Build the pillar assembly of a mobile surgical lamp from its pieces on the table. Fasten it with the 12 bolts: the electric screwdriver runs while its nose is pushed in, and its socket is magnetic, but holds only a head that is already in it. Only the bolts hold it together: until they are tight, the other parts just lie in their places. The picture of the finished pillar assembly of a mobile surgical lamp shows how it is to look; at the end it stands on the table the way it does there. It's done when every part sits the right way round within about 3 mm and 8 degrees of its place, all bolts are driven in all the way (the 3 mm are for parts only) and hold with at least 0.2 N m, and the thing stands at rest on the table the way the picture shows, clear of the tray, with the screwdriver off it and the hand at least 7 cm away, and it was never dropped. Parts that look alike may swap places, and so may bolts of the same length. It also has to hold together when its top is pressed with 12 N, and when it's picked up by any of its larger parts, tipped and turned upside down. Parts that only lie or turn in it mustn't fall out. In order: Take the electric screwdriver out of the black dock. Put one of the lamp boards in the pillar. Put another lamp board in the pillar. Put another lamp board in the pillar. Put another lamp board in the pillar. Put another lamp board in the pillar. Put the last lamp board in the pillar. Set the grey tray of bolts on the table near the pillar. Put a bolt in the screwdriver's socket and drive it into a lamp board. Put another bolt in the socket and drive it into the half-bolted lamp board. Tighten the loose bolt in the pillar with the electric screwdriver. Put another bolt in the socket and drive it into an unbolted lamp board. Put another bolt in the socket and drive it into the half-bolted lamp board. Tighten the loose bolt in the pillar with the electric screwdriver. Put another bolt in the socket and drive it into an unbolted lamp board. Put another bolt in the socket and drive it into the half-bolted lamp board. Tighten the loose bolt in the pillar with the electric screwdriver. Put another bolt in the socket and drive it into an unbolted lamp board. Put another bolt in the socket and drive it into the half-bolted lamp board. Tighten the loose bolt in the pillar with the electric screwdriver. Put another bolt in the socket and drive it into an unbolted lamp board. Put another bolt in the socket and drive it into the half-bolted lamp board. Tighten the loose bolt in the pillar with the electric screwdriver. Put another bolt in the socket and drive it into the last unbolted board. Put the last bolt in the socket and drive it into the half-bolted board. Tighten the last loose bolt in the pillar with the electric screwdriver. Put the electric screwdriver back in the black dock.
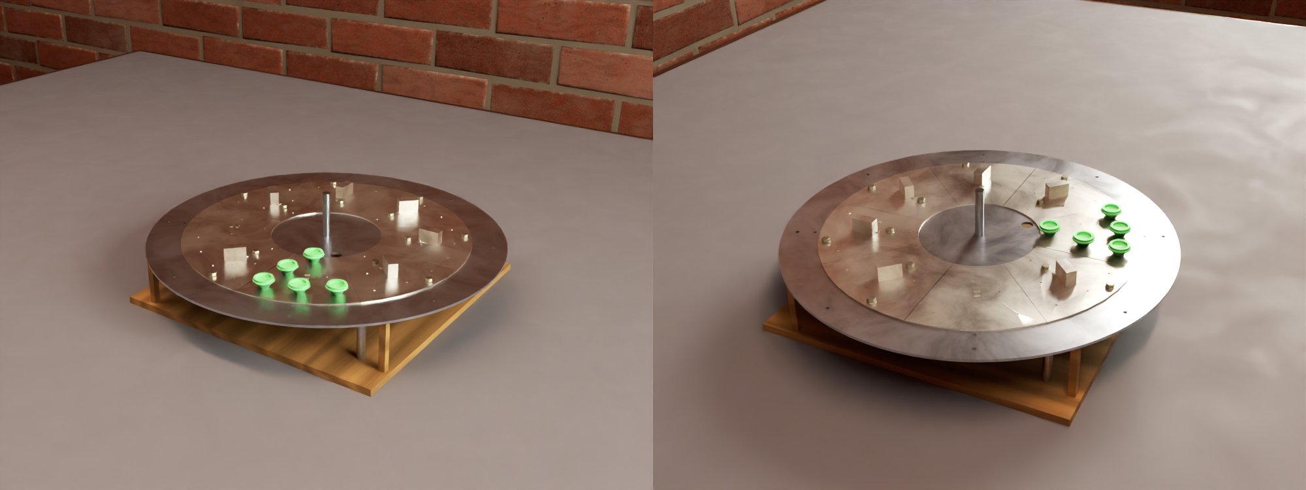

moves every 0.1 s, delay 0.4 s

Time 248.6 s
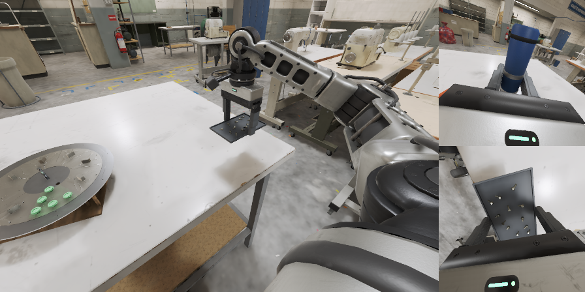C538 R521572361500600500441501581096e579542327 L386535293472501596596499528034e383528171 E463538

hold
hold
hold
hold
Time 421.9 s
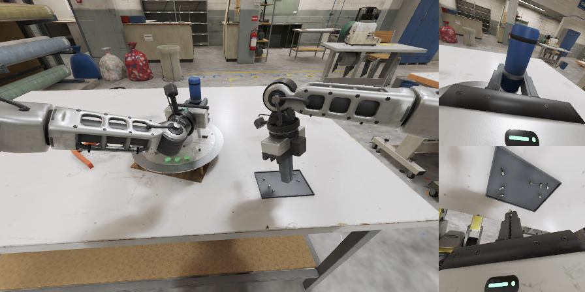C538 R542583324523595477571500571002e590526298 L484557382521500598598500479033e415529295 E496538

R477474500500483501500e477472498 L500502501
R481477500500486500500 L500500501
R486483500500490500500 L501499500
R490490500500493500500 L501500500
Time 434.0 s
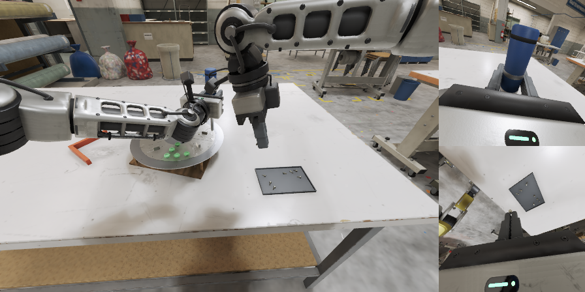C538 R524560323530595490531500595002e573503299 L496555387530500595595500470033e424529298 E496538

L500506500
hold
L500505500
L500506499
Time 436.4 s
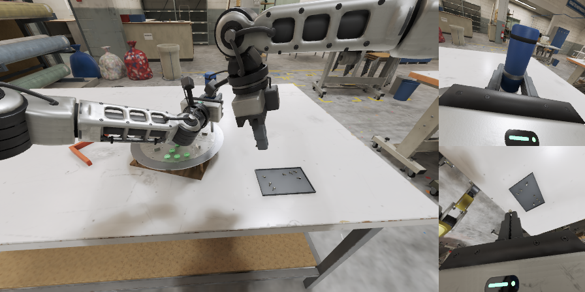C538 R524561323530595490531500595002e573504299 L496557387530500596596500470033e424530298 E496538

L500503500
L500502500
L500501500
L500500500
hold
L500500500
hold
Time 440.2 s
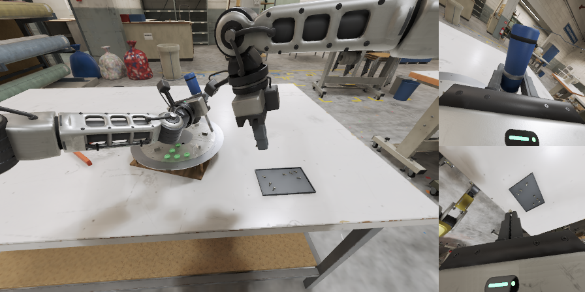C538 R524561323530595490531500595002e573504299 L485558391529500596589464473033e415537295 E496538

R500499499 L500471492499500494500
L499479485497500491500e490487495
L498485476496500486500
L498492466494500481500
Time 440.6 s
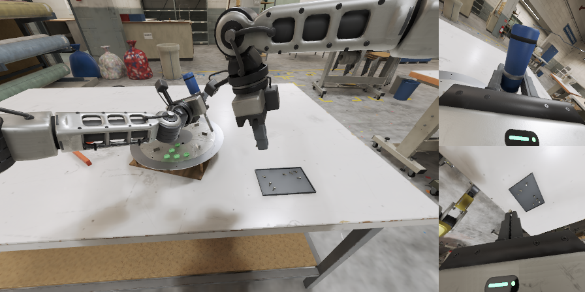C538 R524561323530595490531500595002e573504299 L485555390530501595589463472033e414535294 E496538

L498499457492500476500
L498503452492500473500
L498506450491500472500e479520485
L498506451491500472500
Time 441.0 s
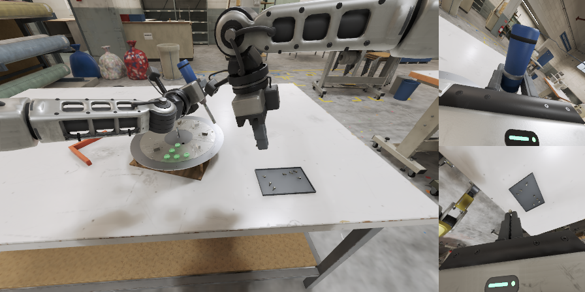C538 R524561323530595490531500595002e573504299 L485547382530501595581447475033e407532291 E496538

L499504454492500473500
L502505459493501477500e492519491
L507503467495501482500
L512504476497500488500
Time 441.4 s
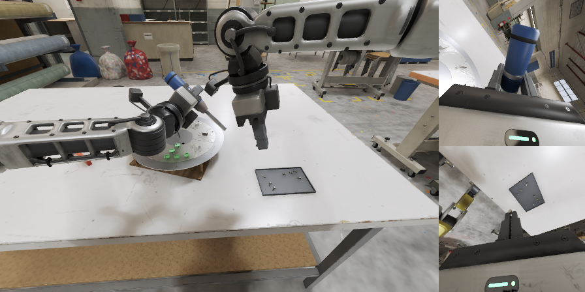C538 R524562323530595490531500595002e573504299 L483549362530502595554417484033e398542285 E496538

R500499500 L515503485499500494500
L514504491499500498500
L510504496
L507502498
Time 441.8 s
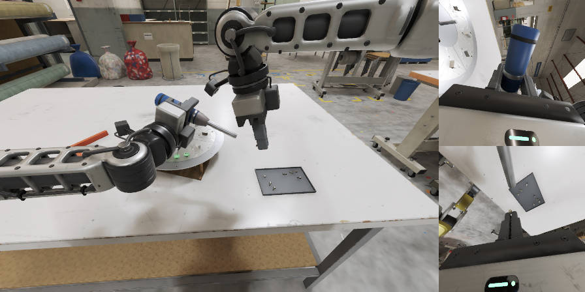C538 R524560323530595490531500595002e573503299 L485550346531501595526404492033e397547283 E496538

hold
hold
L500500500
hold
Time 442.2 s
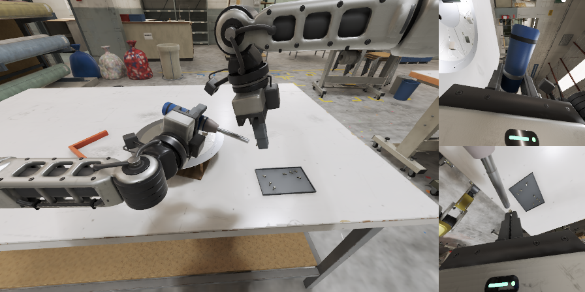C538 R524560323530595490531500595002e573503299 L490552343531501595523403494033e401550286 E496538

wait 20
R498499500
R496499501
R494499502
R494498502
R495497501
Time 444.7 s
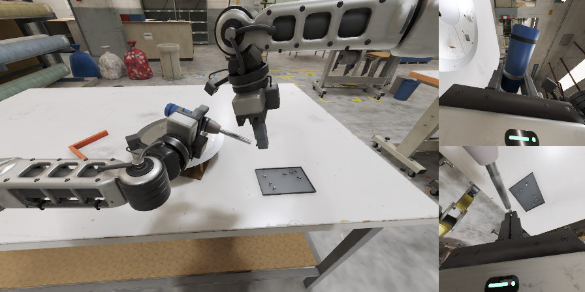C538 R524560323530595490531500595002e573503299 L490552342531501595524403494033e401550286 E496538

R496498500
R497499500
R496499501
R496499501
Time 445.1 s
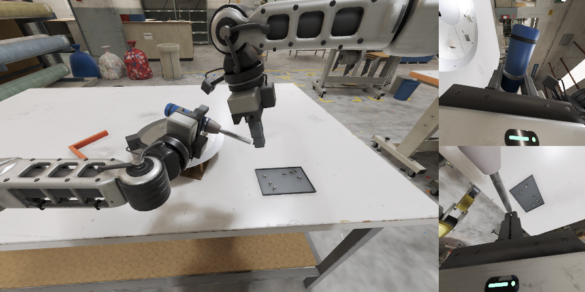C538 R522560324530595490531500595002e570503299 L490552343531501595524403494033e401550286 E496538

R495499501
R496499501e496495499
R495498501
Re496492497
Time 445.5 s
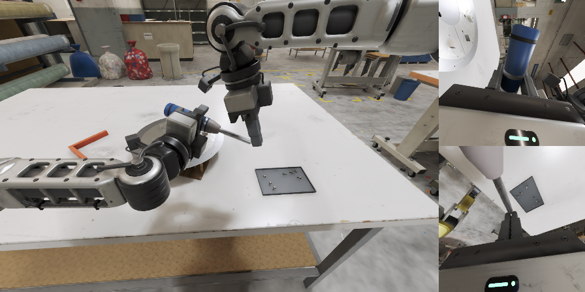C538 R520559324531595490531500595002e569503300 L490552343531501595523403494033e401550286 E496538

R496499501
hold
R498499500
R500500499
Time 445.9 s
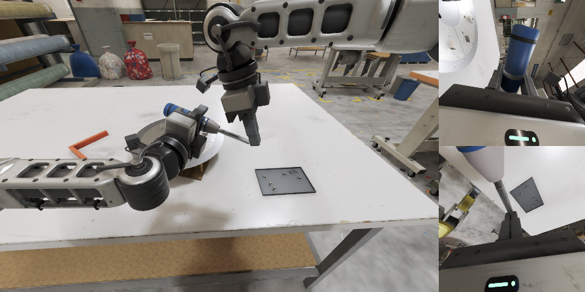C538 R520559325531594490531500595001e567502299 L490552343531501595524403493033e401550285 E496538

R502500498
R503500499
R503500499
hold
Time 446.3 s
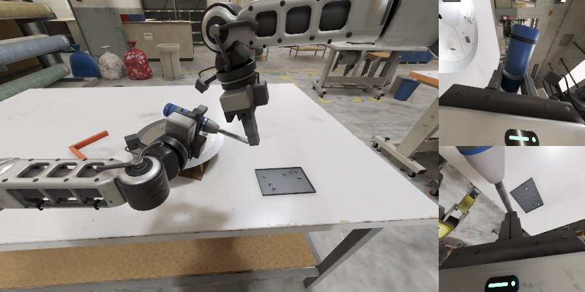C538 R520559325531594490531500595000e567501299 L490552343531501595524403494033e401550285 E496538

hold
hold
hold
hold
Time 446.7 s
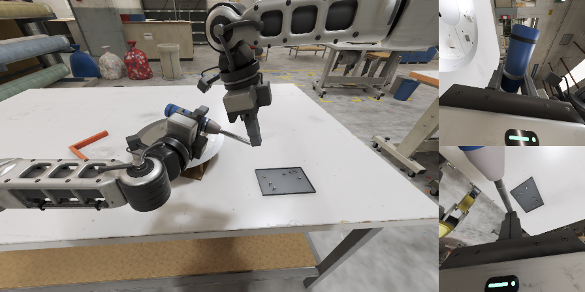C538 R521559324530595490531500595000e569501298 L491552342531501595524403494033e402550286 E496538

hold
hold
hold
hold
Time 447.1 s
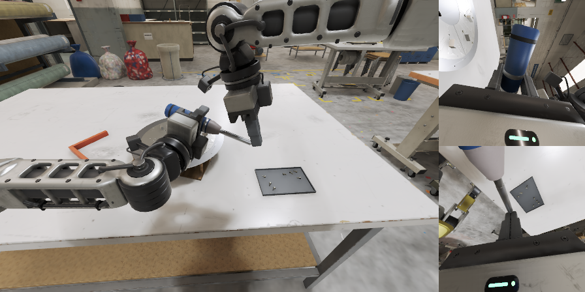C538 R521559324530595490531500595000e569501298 L491552342531501595524403494033e401550286 E496538

hold
hold
hold
hold
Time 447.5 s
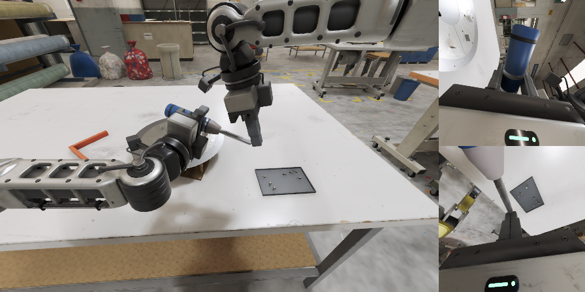C538 R521559324530595490531500595000e569501298 L490552343531501595524403494033e401550286 E496538

hold
hold
hold
hold
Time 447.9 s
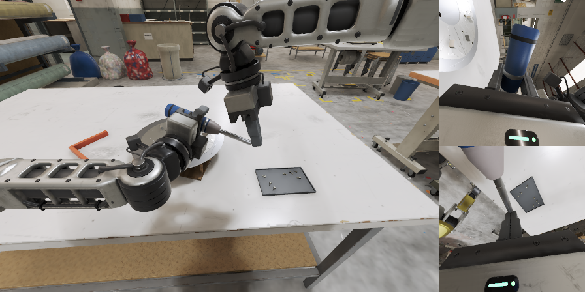C538 R521559324530595490531500595000e569501298 L490552343531501595524403494033e401550286 E496538

hold
hold
hold
hold
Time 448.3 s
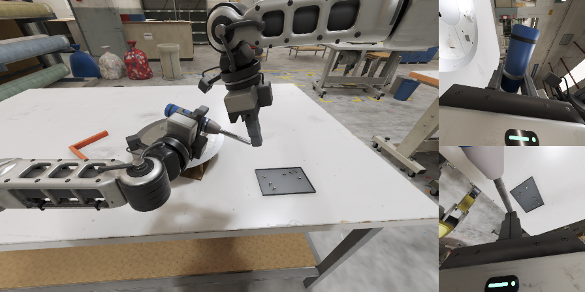C538 R521559324530595490531500595000e569501298 L490552343531501595524403494033e401550286 E496538

hold
hold
hold
hold
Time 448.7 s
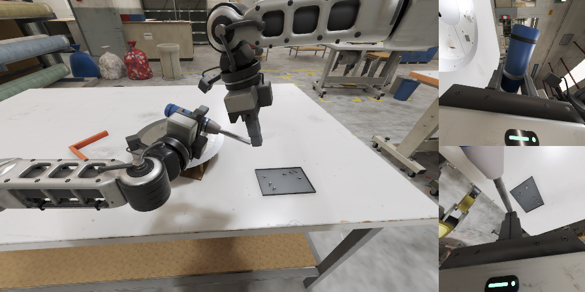C538 R521559324531595490531500595000e569501298 L490552343531501595524403494033e401550286 E496538

hold
hold
hold
hold
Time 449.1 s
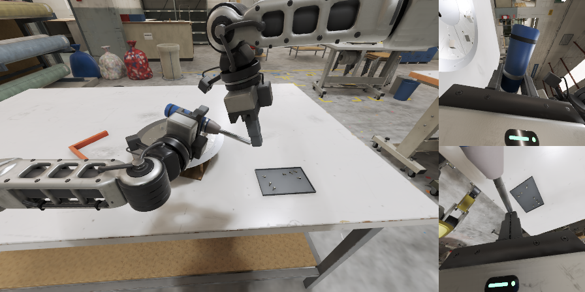C538 R521560324531595490531500595001e569501298 L490552343531501595524403494033e401550286 E496538

hold
hold
hold
hold
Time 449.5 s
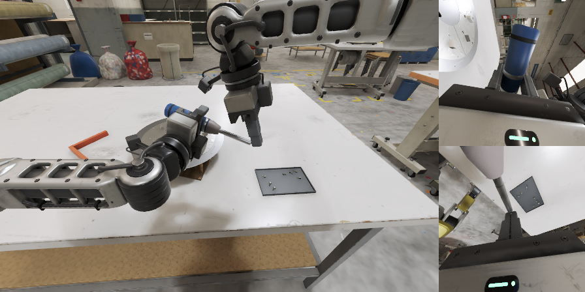C538 R521560324531595490531500595001e569501298 L490552343531501595524403494033e401550286 E496538

hold
hold
hold
hold
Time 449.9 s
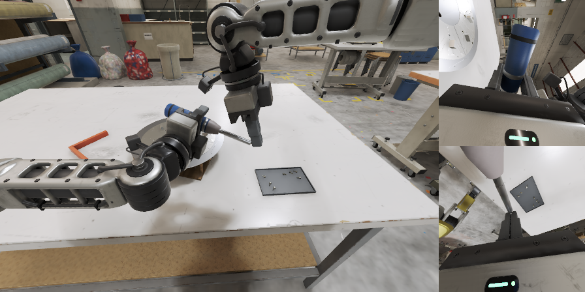C538 R521560324531595490531500595002e569501298 L490552343531501595524403494033e401550286 E496538

hold
hold
hold
hold
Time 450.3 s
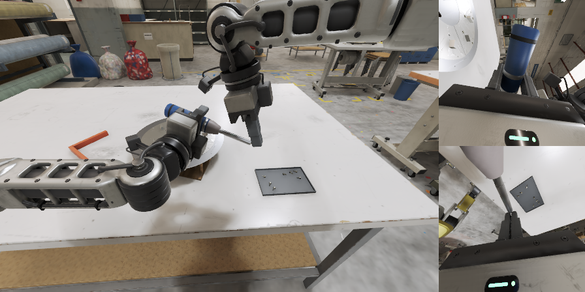C538 R521560324531595490531500595002e569501298 L490552343531501595524403494033e401550286 E496538

hold
hold
hold
hold
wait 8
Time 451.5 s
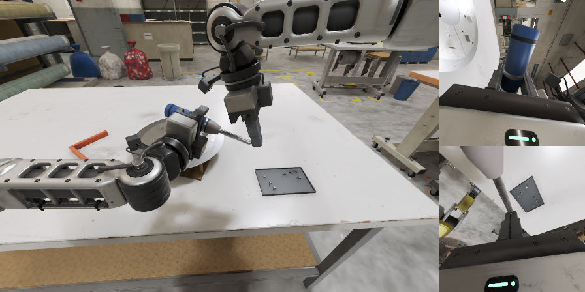C538 R521560324531595490531500595002e569501298 L490552343531501595524403494033e401550286 E496538

hold
hold
hold
hold
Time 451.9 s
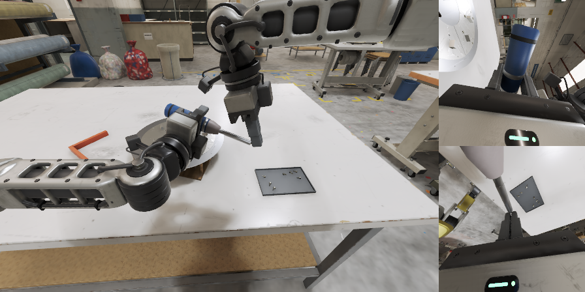C538 R521560324531595490531500595002e569501298 L490552343531501595524403494033e401550286 E496538

hold
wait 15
R500500500500500500517
hold
hold
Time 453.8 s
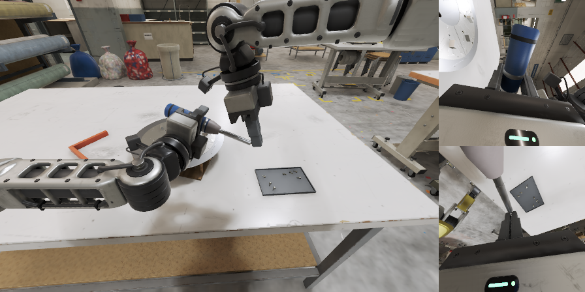C538 R521560324531595490531500595002e569501298 L490552343531501595524403494033e401550286 E496538

hold
hold
hold
hold
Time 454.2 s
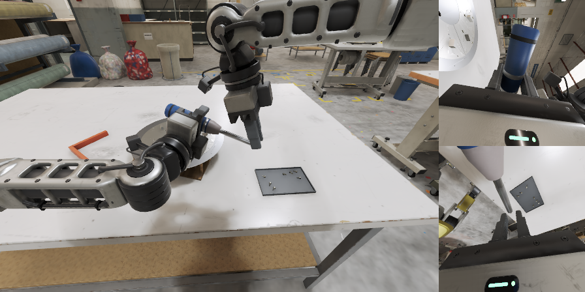C538 R521560324531595490531500595019e569501298 L490552342531501595523403494033e401550286 E496538

hold
R501501500 L499499499
R504502499500502501500 L497498501
R508503498500506501491 L494498504501500501500
R511506499501513501500 L490497512502500506500
R513509500502521501500e514500497 L486495519503499511500
R514512501503531502500 L483493529504498516500
R514514502503538503500 L481494536505498521500
R514516504503542503500 L479494542506498524500e496476500
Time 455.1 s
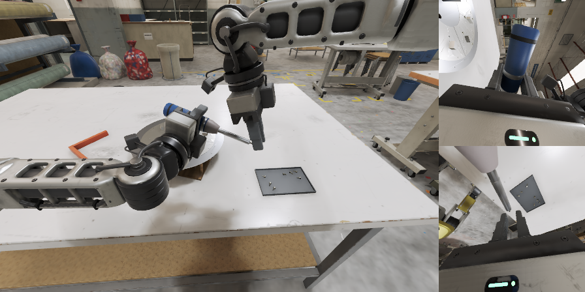C538 R523561324529595488537500593009e572502298 L489552344531501595525403493033e399549285 E496538

R514516505504543503500 L478493545507498525500
R514517505504544502500 L478492546507498526500
R513517506504544501500e521503491 L479492545506498527500
R514516506505544500500 L478492545507498527500
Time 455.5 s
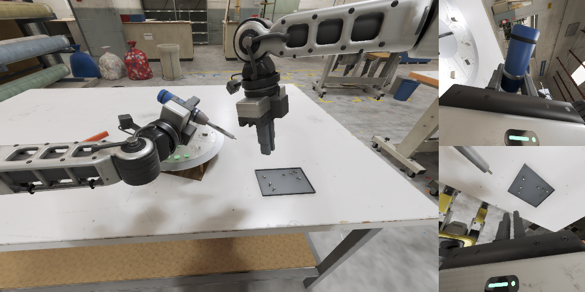C538 R529567324518596481576499565009e580504296 L482550357529502596549414487033e397541284 E496538

R514515506505544500500 L478493546507498527500e512481508
R515516506505544499500 L479493546507497527500
R516517508504544498500e518508491 L481492545507497526500
R516516508504544498500 L482495541506498524500
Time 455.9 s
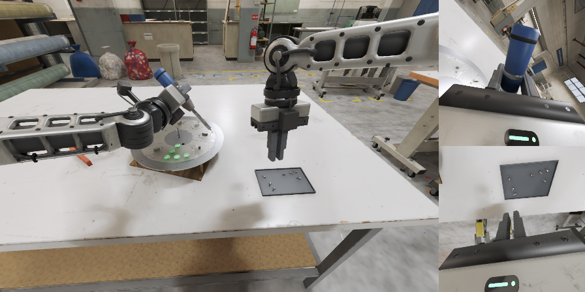C538 R535574327503598480600499506009e589506293 L472547377525503597578440481033e399533286 E496538

R516516508504544497500e516513493 L484500537505498522500
R516514508503544496500 L488507528504499517500
R516516506502544496500e512513496 L492514518503499511500
R517516506502544496500 L496517509502499505500
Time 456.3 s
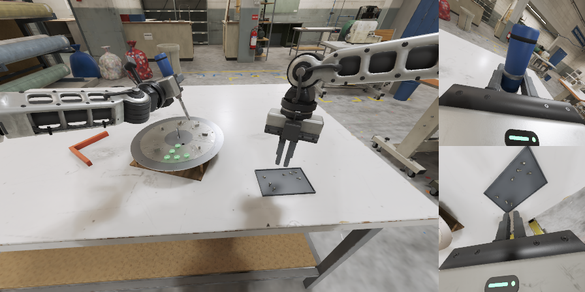C538 R541581330494599488583498444009e597508289 L464544396521501598595476480033e406527290 E496538

R517517506501543496500 L499516503501500502500
R516515505501539496500e504507499 L501512501
R514513504501534496500e505511500 L500507500
R511509503500525497500 L501502500
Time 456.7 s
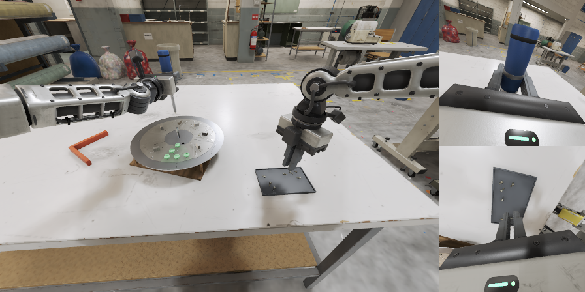C538 R548588333494600496532498405009e602513287 L459548407519501598598499481033e412531293 E496538

R507505502500517498500
R503503501500509499500
hold
hold
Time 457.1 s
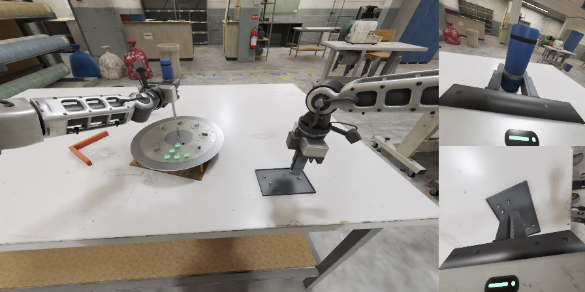C538 R555594335499600500479499402009e604517286 L459553407520500598598500480033e412534294 E496538

hold
hold
hold
hold
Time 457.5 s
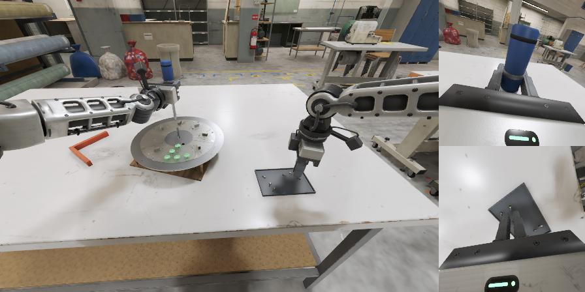C538 R556595335500600499468499405009e604517287 L459553408520500598598500480033e412534294 E496538

hold
hold
hold
hold
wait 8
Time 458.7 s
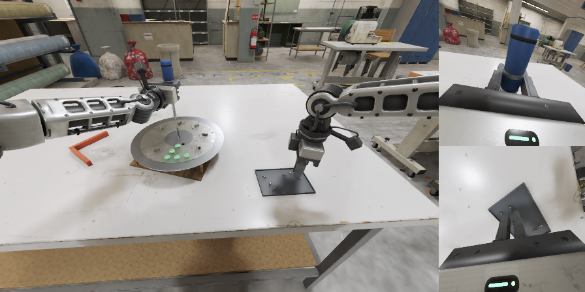C538 R556595335500600499468499405009e604517287 L459553408520500598598500480033e412534294 E496538

hold
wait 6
R500500500501500501500 L500500500
R500500500501500502500
R500501501502500505500 L500501500
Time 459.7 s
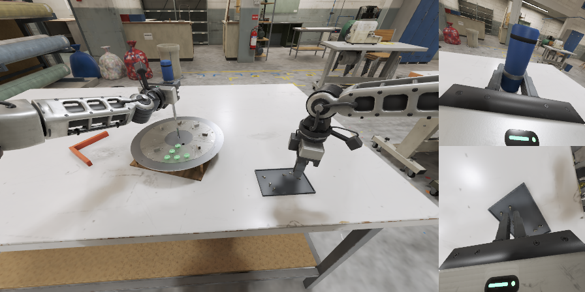C538 R556595335500600499468499405009e604517287 L459553408520500598598500480033e412534294 E496538

R499503501503499508500 L500501500
R500505501504499511500 L500502500
R500505500504499512500 L500501500
R500506500503500511500 L500501500
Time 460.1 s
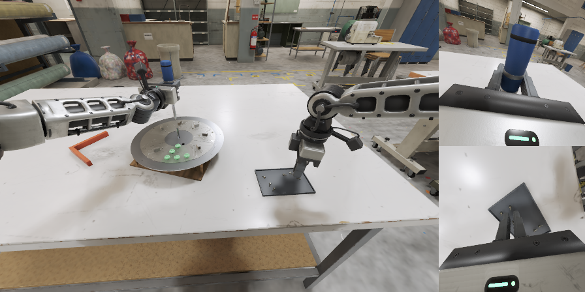C538 R556595335498600501468500405009e605518285 L459553408520500598598500480033e412534294 E496538

R499505501503500509500 L499500499
R500505500502500507500 L499500499
R500505499501500504500 L500500498
R500504499
